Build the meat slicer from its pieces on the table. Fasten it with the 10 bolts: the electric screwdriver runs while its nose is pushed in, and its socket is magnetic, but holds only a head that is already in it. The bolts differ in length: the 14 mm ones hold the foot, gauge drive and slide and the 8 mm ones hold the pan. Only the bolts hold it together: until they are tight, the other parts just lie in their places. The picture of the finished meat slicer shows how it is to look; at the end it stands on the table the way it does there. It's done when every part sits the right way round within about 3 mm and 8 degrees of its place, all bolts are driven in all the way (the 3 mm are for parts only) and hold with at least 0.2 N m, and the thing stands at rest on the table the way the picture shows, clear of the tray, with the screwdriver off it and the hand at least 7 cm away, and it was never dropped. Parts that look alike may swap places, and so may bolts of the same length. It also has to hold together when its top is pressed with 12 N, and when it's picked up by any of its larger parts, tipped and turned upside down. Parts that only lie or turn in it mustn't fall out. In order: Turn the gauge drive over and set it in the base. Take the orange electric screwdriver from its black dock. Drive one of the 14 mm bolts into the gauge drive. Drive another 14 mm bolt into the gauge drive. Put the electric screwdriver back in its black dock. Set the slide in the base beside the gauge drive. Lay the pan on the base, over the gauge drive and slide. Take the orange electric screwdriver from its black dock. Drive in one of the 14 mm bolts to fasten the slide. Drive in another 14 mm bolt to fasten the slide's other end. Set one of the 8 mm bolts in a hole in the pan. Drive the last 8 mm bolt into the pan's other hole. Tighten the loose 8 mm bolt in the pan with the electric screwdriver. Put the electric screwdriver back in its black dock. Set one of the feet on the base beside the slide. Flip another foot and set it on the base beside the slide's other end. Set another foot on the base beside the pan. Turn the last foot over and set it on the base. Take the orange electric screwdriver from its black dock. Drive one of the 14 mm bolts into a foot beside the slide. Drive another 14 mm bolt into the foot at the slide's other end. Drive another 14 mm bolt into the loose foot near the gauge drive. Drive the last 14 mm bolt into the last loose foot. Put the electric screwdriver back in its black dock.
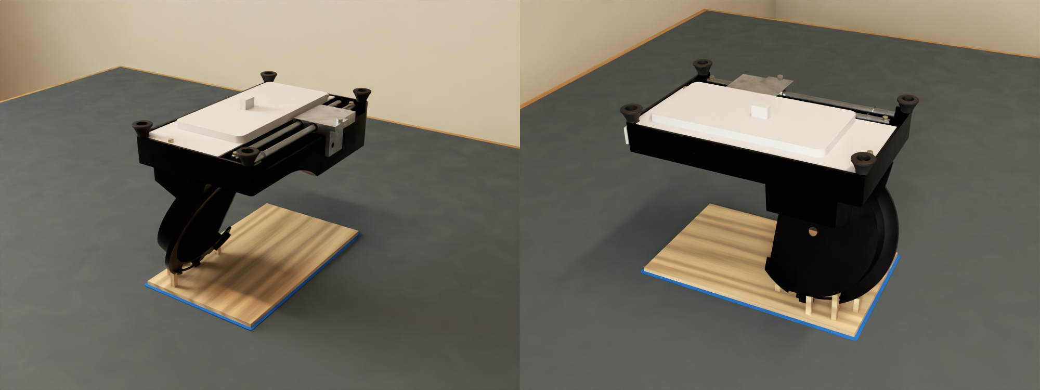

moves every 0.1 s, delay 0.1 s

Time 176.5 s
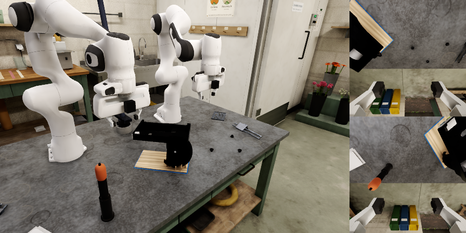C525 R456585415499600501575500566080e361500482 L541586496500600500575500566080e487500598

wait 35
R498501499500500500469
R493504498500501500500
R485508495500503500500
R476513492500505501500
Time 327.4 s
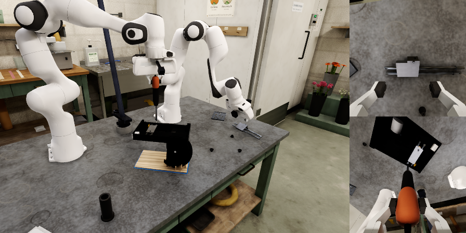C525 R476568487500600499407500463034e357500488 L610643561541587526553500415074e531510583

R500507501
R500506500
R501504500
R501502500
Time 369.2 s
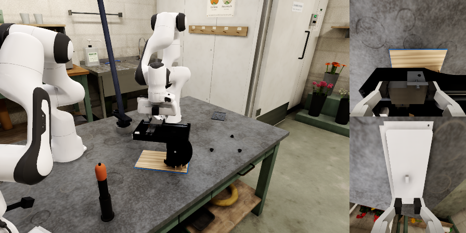C525 R382645339500600500591500459020e382520431 L478619490499600499599501486062e488501587

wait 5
L500500500500500500514
L500501500500500500508
hold
hold
hold
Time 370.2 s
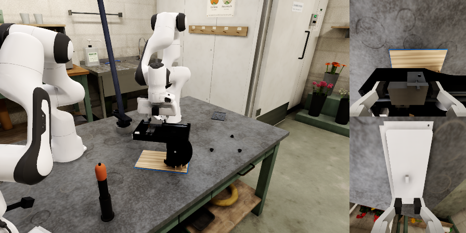C525 R382645339500600500591500459020e382520431 L478619490499600499599501486070e488501587

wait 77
R499502500
R499507501
R498515502501500500500
R498524501
R498527500
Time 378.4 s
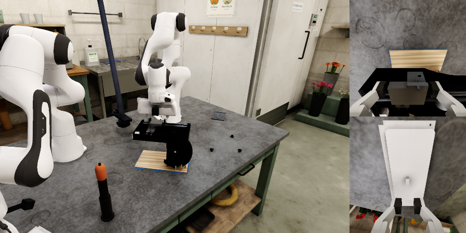C525 R382649340500600501591500459020e383523428 L478619490499600499599501486070e488501587

R499527501
R500522501
R499518500
R501511500500500500500
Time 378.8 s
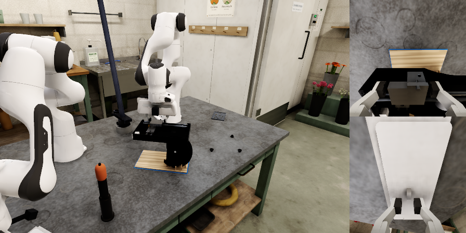C525 R381660340500600501591500459020e385529423 L478619490499600499599501486070e488501587

R501506500
R500502500
hold
hold
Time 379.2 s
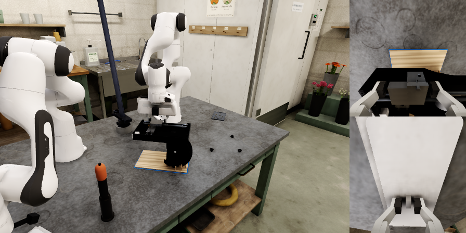C525 R382662340500600501591500459020e385530422 L478619490499600499599501486070e488501587

R501500500500500500480
hold
hold
hold
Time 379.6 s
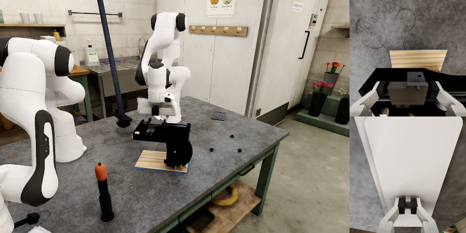C525 R382662340500600501591500459007e385530422 L478619490499600499599501486070e488501587

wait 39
R500499500
R500496501 L501498500
R501490502 L501494501
R501481502 L500489501
